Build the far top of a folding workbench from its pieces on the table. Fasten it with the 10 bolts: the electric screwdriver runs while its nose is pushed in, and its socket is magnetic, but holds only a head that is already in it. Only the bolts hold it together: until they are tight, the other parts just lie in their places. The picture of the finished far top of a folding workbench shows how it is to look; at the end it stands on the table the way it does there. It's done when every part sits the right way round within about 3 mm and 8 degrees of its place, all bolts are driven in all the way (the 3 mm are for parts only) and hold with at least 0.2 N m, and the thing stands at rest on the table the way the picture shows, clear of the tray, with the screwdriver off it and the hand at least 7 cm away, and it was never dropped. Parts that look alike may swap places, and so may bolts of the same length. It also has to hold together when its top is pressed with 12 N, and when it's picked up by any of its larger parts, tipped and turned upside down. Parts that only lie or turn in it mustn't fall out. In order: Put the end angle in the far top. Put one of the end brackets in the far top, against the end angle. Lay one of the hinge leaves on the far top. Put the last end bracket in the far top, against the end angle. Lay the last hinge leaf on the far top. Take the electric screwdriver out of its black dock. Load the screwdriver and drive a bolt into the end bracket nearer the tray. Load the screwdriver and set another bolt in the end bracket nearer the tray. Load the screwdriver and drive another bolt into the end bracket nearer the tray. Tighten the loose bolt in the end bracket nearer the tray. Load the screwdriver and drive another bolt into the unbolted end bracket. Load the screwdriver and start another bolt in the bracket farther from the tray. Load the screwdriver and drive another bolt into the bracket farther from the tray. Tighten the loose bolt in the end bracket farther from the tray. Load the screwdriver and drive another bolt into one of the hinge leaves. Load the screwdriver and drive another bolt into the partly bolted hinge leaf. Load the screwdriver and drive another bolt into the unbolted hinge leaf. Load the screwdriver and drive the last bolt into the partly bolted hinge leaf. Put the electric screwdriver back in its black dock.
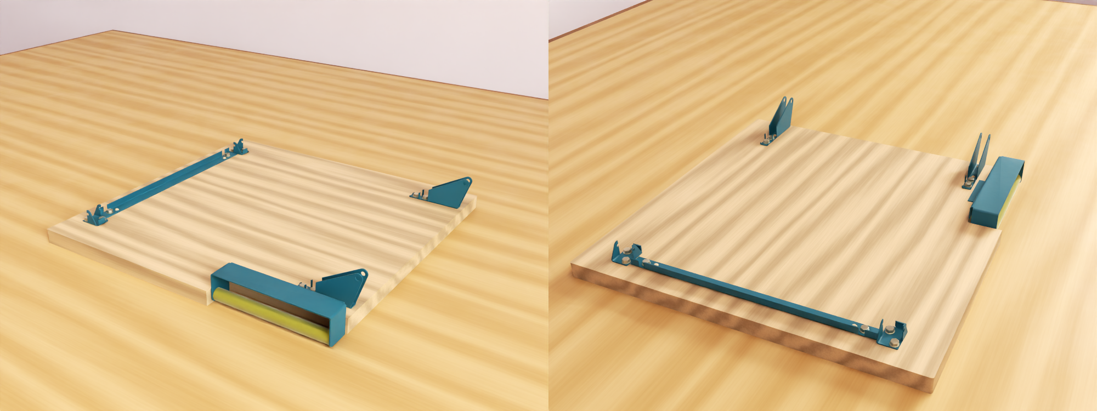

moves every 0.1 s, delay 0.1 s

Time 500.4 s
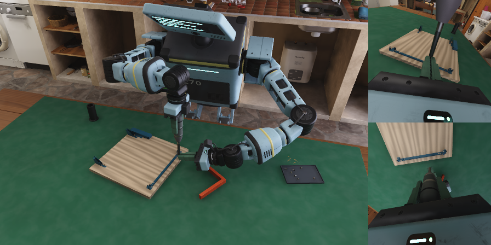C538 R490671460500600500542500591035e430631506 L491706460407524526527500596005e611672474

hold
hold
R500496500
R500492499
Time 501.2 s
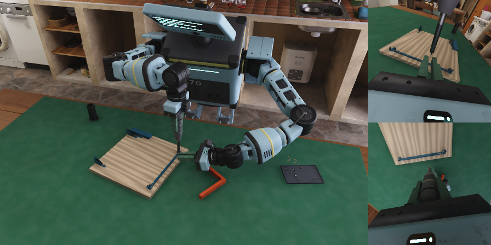C538 R490668460499600500542500591035e431629506 L491706460407525526527500596009e611672474

hold
hold
hold
hold
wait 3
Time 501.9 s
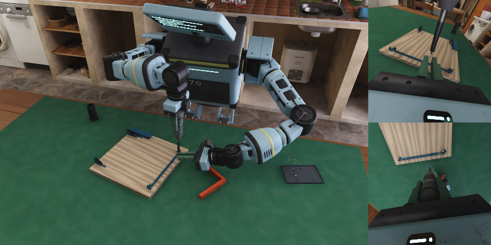C538 R490668460500600500542500591035e431629506 L491706460407525526527500596009e611672474

hold
hold
hold
hold
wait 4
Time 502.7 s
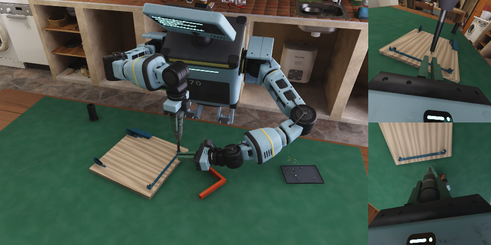C538 R490668460500600500542500591035e431629506 L491706460407525526527500596009e611672474

hold
hold
hold
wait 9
L500500500500500500492
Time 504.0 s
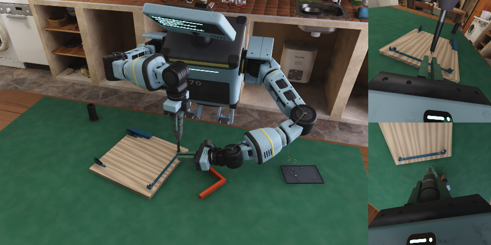C538 R490668460500600500542500591035e431629506 L491706460407525526527500596009e611672474

R500500502500499500500 L497500500499500499500
R500501506500498500500 L493501499499500497500
R501504512500495500500 L484503497498500493500
R502508520500492500500 L474505494497500489500
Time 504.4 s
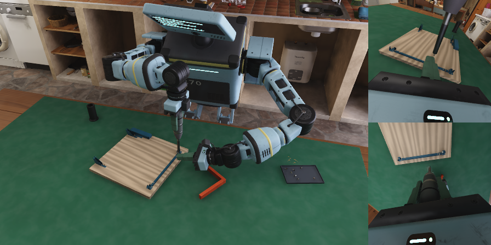C538 R490668461499600500539500592035e430629506 L489706459408528526527500596000e609670473

R503512526500489500500 L466507493496500486500
R504513531500487500500 L459508491495500482500
R503513531501487500500 L456509490494500480500
R501513527501488500500 L456509490493500480500
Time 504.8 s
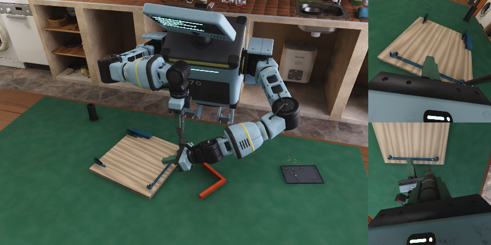C538 R492674473499600500523501597035e425632507 L472709456417550524528500596000e591658465

R500513520500491500500 L460509491494499482500e432467505
R500511514500494500500 L466508492495499485500
R500509508 L476509495497500489500
R500506503500499500500 L486511498498500493500
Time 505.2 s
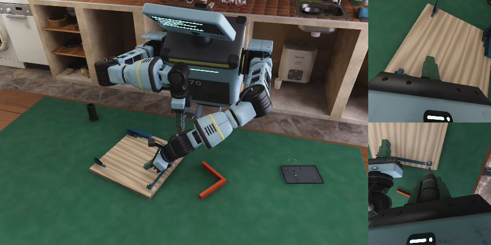C538 R492680481499600500510500599035e421636509 L456713452432571519528500596000e561645467

R501503500 L493513499
R501501500 L497511500
L500508500
L500505500
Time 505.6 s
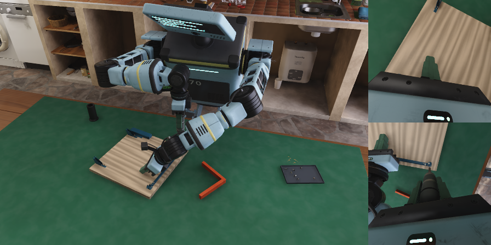C538 R492682482499600500510500600035e421637509 L453718451435574518527500596000e554647469

hold
L500502500
hold
L500502500
L500503500
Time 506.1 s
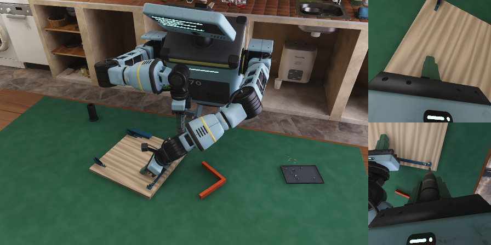C538 R492682482499600500510500599035e421637509 L453719451435574518527500596000e554648469

hold
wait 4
L500504500
hold
hold
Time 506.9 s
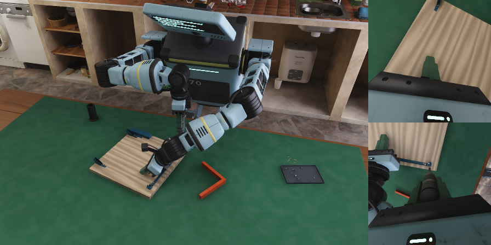C538 R492682482499600500510500599035e421637509 L453719451435574518527500596000e554648469

hold
hold
hold
hold
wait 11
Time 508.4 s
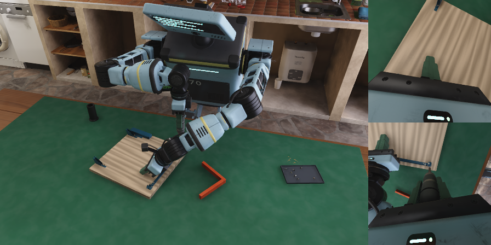C538 R492682482499600500510500599035e421637509 L453719451435574518527500596000e554648469

hold
hold
hold
hold
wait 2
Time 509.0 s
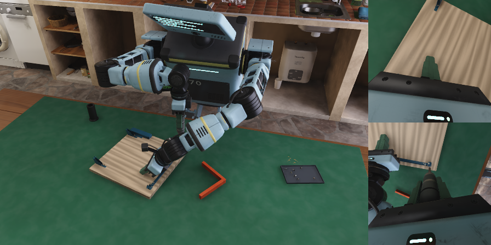C538 R492682482499600500510500599035e421637509 L453719451435574518527500596000e554648469

hold
hold
hold
hold
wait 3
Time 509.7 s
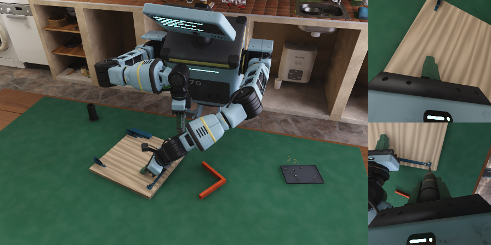C538 R492682482499600500510500599035e421637509 L453719451435574518527500596000e554648469

hold
hold
hold
hold
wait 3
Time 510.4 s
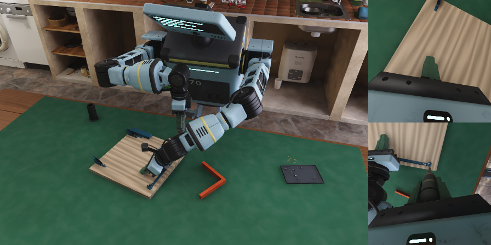C538 R492682482499600500510500599035e421637509 L453719451435574518527500596000e554648469

hold
hold
hold
hold
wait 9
